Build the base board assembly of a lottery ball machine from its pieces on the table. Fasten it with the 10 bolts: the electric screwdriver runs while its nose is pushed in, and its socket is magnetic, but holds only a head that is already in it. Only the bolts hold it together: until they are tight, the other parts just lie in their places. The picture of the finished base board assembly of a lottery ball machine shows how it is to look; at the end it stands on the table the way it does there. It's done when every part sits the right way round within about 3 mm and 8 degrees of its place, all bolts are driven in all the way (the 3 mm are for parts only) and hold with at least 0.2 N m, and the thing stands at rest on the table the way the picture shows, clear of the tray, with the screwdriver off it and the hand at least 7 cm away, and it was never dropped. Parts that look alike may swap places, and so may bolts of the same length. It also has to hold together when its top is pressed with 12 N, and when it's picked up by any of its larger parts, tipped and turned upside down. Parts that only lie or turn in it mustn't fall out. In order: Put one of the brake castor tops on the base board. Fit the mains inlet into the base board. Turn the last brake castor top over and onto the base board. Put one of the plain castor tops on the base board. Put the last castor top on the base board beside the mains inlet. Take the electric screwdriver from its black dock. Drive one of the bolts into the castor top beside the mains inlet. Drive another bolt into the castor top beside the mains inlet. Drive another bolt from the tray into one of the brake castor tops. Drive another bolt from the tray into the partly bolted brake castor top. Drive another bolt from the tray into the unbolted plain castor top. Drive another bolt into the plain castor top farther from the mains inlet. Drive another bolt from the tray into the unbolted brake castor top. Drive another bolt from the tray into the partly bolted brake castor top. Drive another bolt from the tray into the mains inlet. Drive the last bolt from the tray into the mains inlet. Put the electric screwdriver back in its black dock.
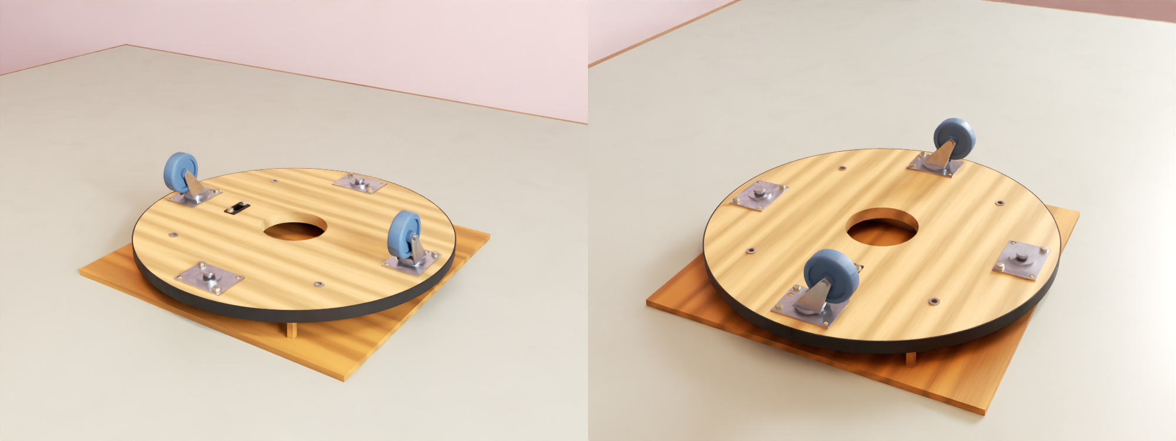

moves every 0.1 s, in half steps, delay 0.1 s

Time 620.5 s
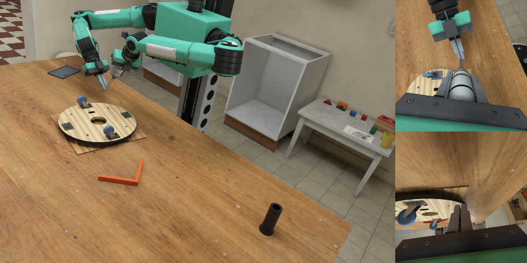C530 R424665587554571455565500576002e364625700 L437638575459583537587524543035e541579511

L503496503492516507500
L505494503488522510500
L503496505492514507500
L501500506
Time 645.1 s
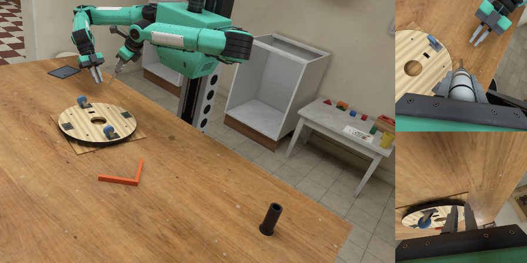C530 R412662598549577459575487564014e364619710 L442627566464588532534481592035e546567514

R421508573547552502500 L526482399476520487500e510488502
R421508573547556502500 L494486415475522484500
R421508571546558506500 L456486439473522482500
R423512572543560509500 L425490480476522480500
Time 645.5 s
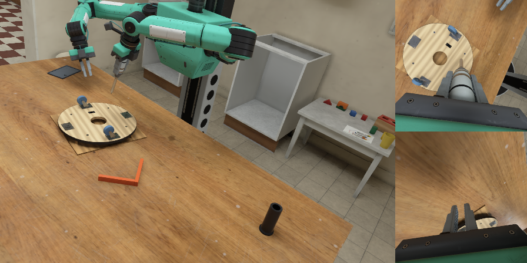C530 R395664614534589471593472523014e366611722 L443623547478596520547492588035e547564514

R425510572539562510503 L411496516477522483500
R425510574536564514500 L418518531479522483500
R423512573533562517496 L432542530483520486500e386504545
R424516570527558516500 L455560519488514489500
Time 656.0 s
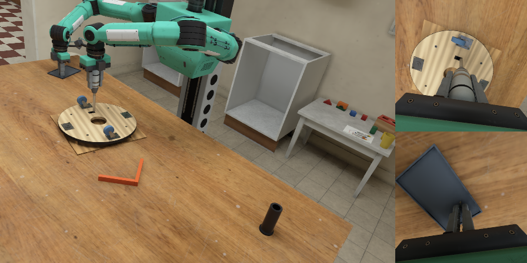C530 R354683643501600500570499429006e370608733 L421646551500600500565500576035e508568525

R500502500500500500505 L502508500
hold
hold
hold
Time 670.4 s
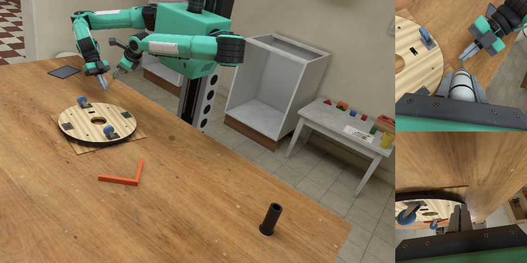C530 R424665587554571454565499576002e364625701 L438639576457583536517468593035e541571513

L505500503
L500496502
hold
L500500498
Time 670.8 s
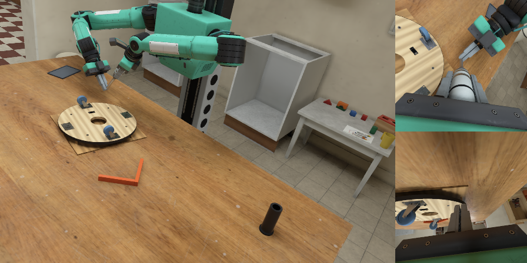C530 R424665587554571454565500576002e364625701 L438638576457583536517468593035e541571513

L502502498492512507500
L502504500480538516500e495512497
L500502502468560524500
L500502502465566529500
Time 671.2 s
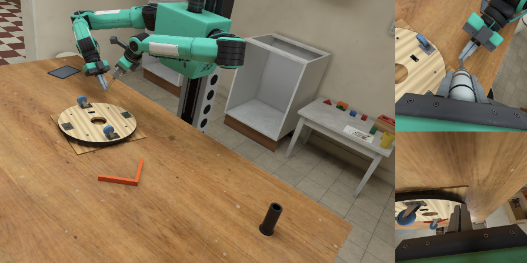C530 R424665587554571454565499576002e364625701 L438639576457583537537479591035e542572513

L500502500465568529500
L500500500466568527500
L500500500466568527500e493518496
L500500502465568529500
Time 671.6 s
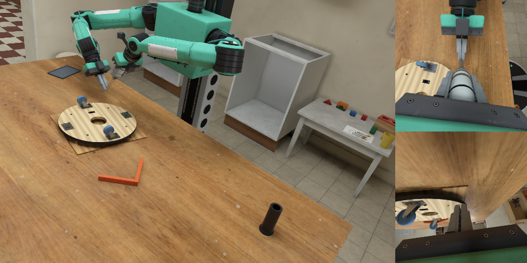C530 R424665587554571454565499576001e364625701 L437639575458583537581516556035e541578511

L500500502475548521500
L502500500495508503500
L502498500508484493500
hold
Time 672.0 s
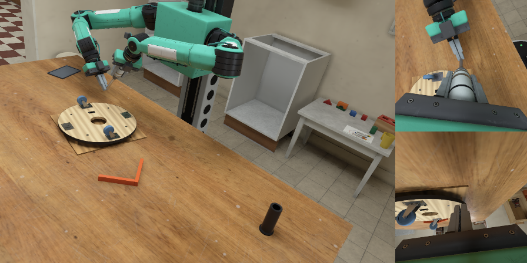C530 R424665587554571454565499576002e364625701 L437639575458583537588527540035e541580511

L500498502500496498500
hold
hold
L502500500
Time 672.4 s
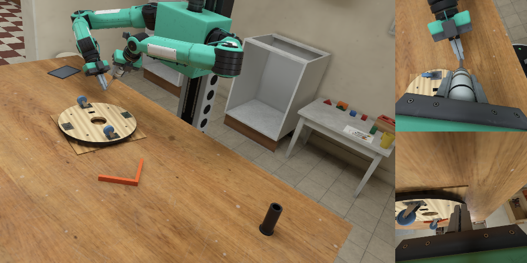C530 R424665587554571454565499576002e364625701 L437639575458583537587524543035e541579511

L502500500500500500500
hold
hold
hold
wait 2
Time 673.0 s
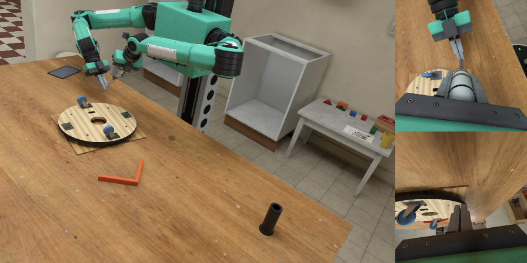C530 R424665587554571454565499576002e364625701 L437639575458583537587524543035e541580511

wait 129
R502496500500500500514
R502498500500500500512
hold
hold
R502498500
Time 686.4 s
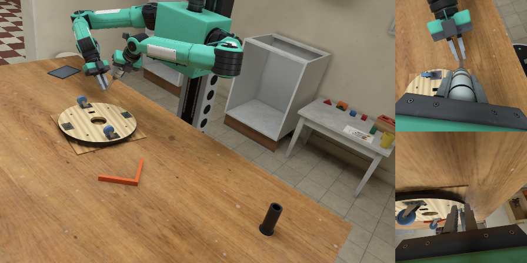C530 R424665587554571454565499576014e364625701 L437639575458583537587524543035e541580511

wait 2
R497492505 L504488499
R489484512500500500503 L509474498
R475474521505500505500 L513456486498498498500
R460468532512502511506 L519444469498494491500
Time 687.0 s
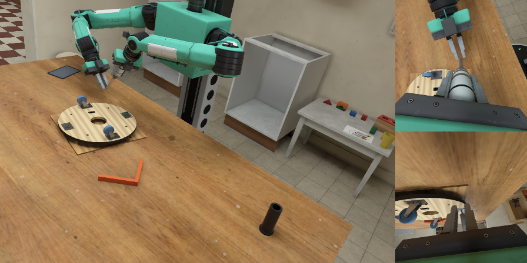C530 R422663589554571454565499576017e364622703 L438636575459583537587524543035e543578511

R444464541521504519500 L522444443497490487500
R430462548529508527508 L525454420494486482500
R423458555536510534500 L523466401490484478500e519468506
R420454559541510539506 L518478396489480473500
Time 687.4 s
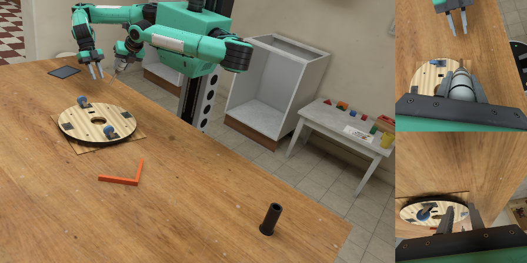C530 R409655598539585466569497572031e363612707 L442626560466589530585516550035e549571512

R420454561541510539500 L491484410487478473500
R418458556537510537500 L453484433485478472500
R426462550530510531500 L423486469485478474500
R439466544521508525503 L407492505483478476500e365460547
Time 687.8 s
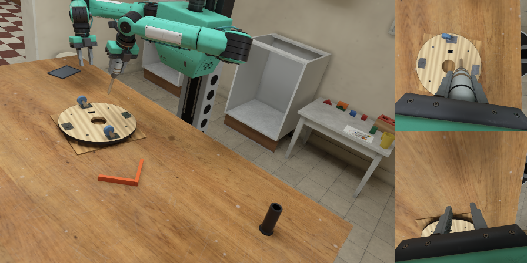C530 R394647609515598488574497567037e362605706 L439623544479596519579505561035e542566514

R458474534515504517500e500478502 L411512524484478478500
R472482525510502510500 L420538528485480483500
R485490511505502505500 L443558518486484487500
R495496503 L469568510490488490500
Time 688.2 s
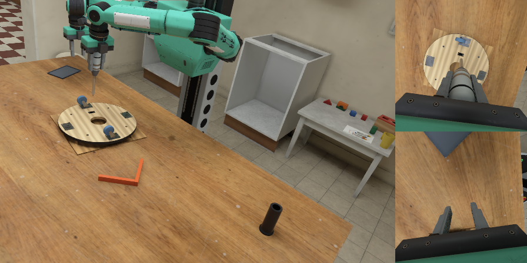C530 R383641617502600499577499564040e362600707 L420626547494600506569500572035e514560524

L489558504495494495500
L500540502
L503520503
L503506503
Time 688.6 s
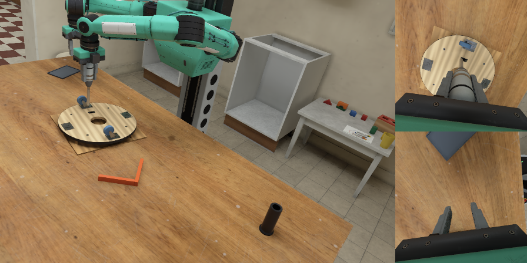C530 R382641617501600500577499563040e362600707 L415638548499600501565499576035e506565527

hold
hold
hold
hold
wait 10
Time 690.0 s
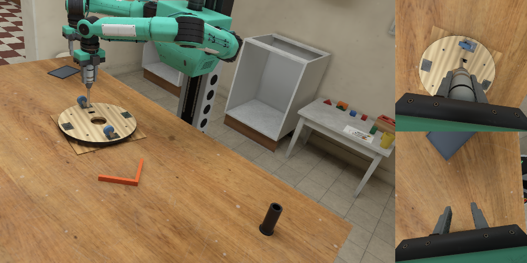C530 R382641617501600500577499564040e362600707 L415640548499600501565500576035e505565527

L506502499
L509512496498500500500
L509516494
L507516497
L504510499
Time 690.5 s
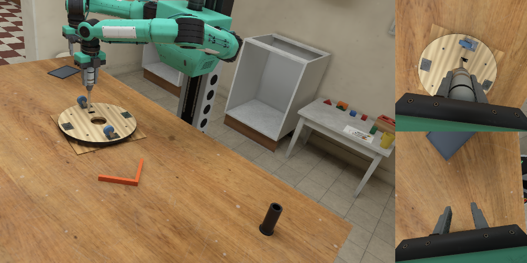C530 R382641617501600500577499564040e362600707 L416642547499600500565500576035e506566526

L502502498
L504498499
L506498499
L506496501
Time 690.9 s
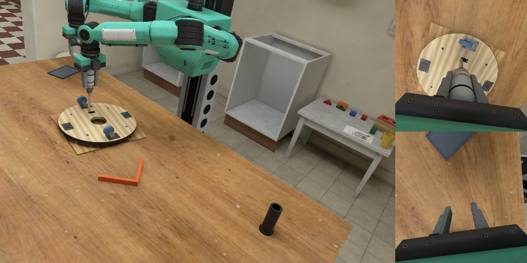C530 R382641617501600500577499564040e362600707 L417644547499600501565500576035e506568526

L502496502
hold
L503498497
L505496497
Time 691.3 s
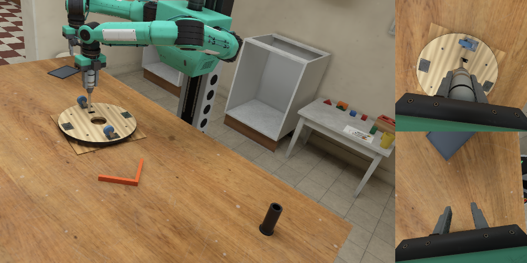C530 R382641617501600500577499564040e362600707 L417645547499600501565500576035e506567526

L508496502
L505496503
L502496500
hold
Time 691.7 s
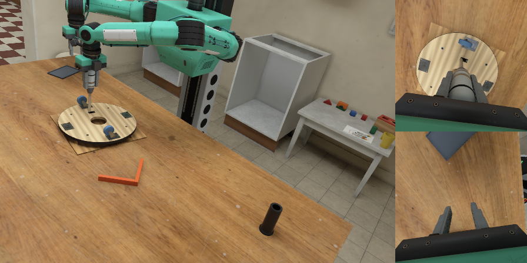C530 R382641617501600500577499564040e362600707 L417645547499600501565500576035e506567526

L502498498
hold
hold
hold
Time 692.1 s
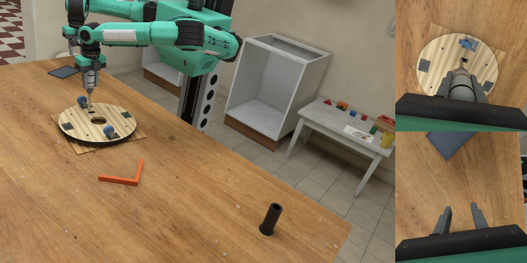C530 R382641617501600500577499564040e362600707 L417645547499600501565500576035e506568526

L502496500
hold
hold
hold
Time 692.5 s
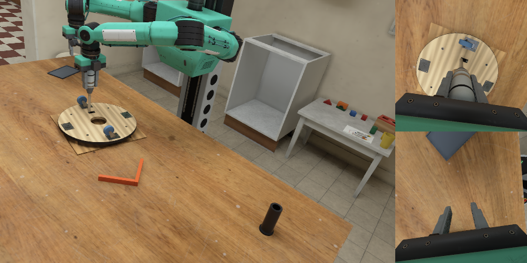C530 R382641617501600500577499564040e362600707 L417645547499600501565500576035e506568526

hold
L504498501
L504500501
L502500498
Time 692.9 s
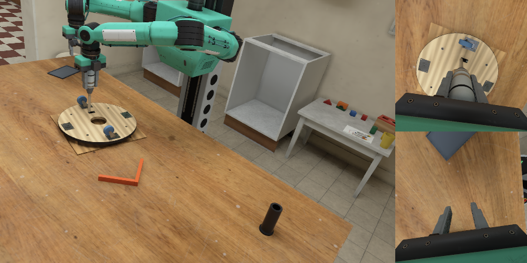C530 R382641617501600500577499564040e362600707 L417645547499600501565500576035e506568526

L501500496
L504500499
L508500502
L506500501
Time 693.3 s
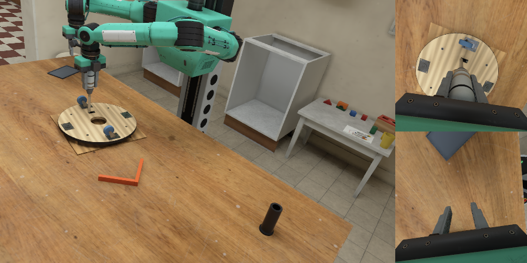C530 R382641617501600500577499564040e362600707 L417645547499600501565500576035e506568526

L500500500
L500502500
L504504501
L504508499
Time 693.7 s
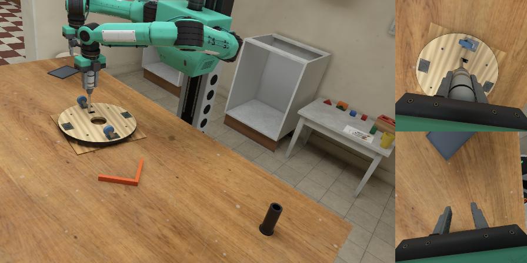C530 R382641617501600500577499564040e362600707 L417646547499600501565500576035e506568526

L504510499
hold
L504508501
hold
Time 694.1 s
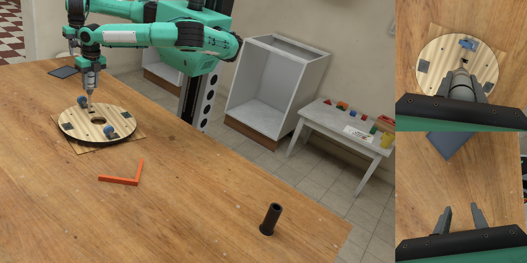C530 R382641617501600500577499564040e362600707 L417646547499600501565500576035e506569525

hold
L504506499
hold
hold
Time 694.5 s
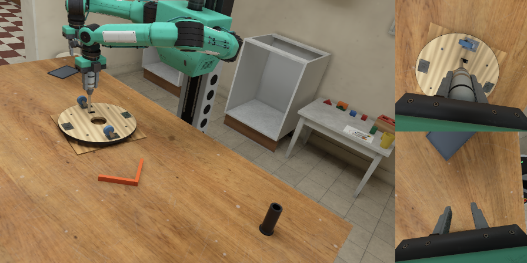C530 R382641617501600500577499564040e362600707 L417646547499600501565500576035e506569525

hold
hold
hold
hold
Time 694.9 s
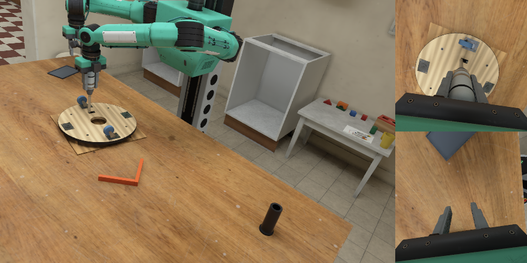C530 R382641617501600500577499564040e362600707 L417646547499600501565500576035e506569525

L504508499
hold
L504508501
hold
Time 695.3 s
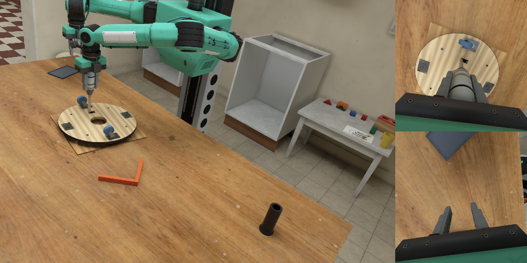C530 R382641617501600500577499564040e362600707 L417646547499600501565500576035e506569525

L504508501498500498500
hold
L504508499
hold
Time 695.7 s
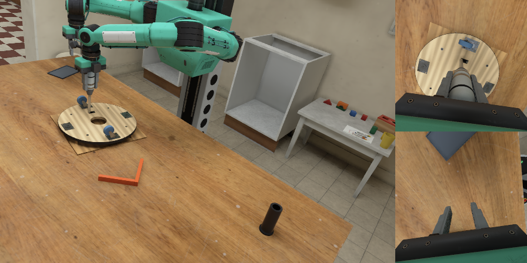C530 R382641617501600500577499564040e362600707 L417647547499600501565500576035e506569526

hold
hold
hold
L504508499
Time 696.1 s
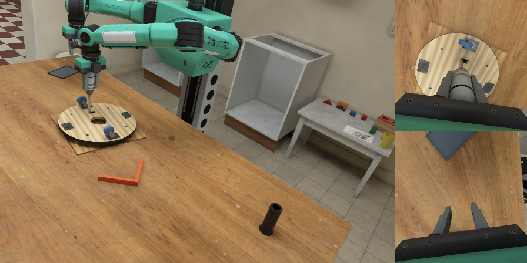C530 R382641617501600500577499564040e362600707 L417647547499600501565500576035e506569526

hold
hold
hold
hold
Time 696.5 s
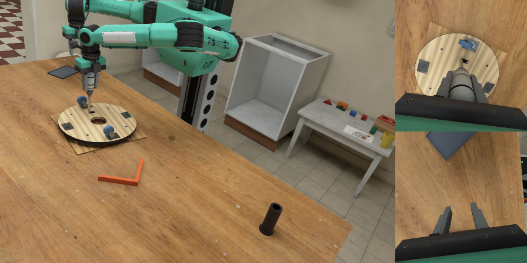C530 R382641617501600500577499564040e362600707 L417647547499600501565500576035e506569525

hold
hold
hold
hold
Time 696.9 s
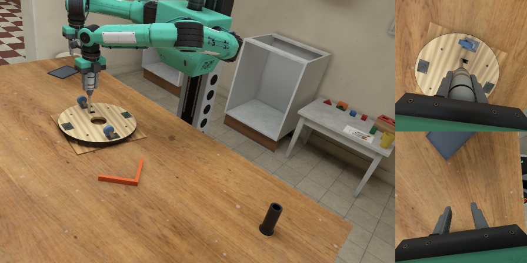C530 R382641617501600500577499564040e362600707 L417647547499600501565500576035e506569525

hold
L504508501
hold
hold
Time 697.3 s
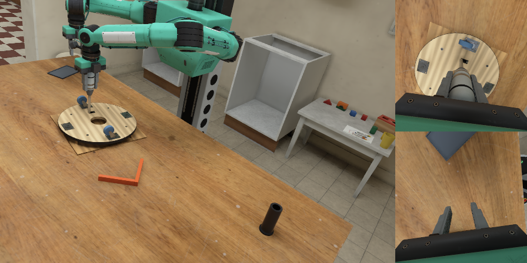C530 R382641617501600500577499564040e362600707 L417647547499600501565500576035e505569526

hold
hold
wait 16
L504496499
L504480499
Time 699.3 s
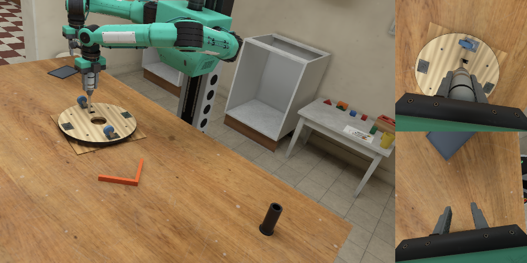C530 R382641617501600500577499564040e362600707 L417647547499600500565500576035e505569526

L514460493
L528436484
R506496501 L549430470500498500500
L568436457500496500500e570468478
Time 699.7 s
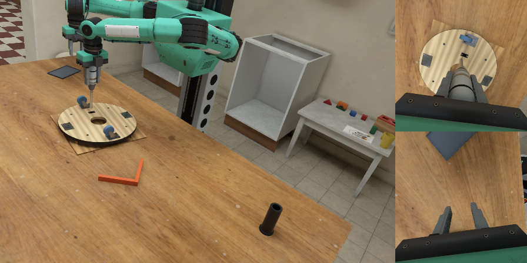C530 R382641617501600500577499564040e362600707 L420638544500600500565500576035e509565525

L577446447502496500500
L582456444500496500500
L585466445500496500500e584488479
L587472445500496500500
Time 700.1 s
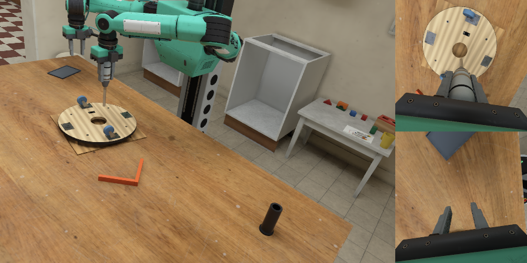C530 R382641617501600500577499564040e362600707 L437627533499600500563500578035e527560519

L588474443500496498500
L588478441500496498500
L588480443500494500500e586502492
L587482445500494500500
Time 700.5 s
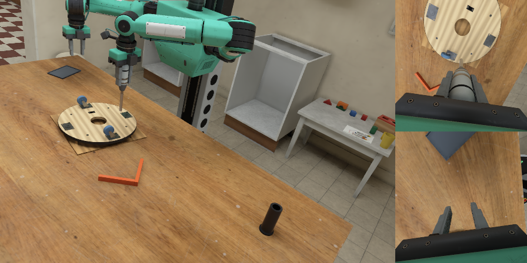C530 R382641617501600500577499563040e362600707 L456623520499600501560500580035e547559516

L587482445500496500500
L586484441500496500500
L584484440500494500500e572512505
L585484445500494498500
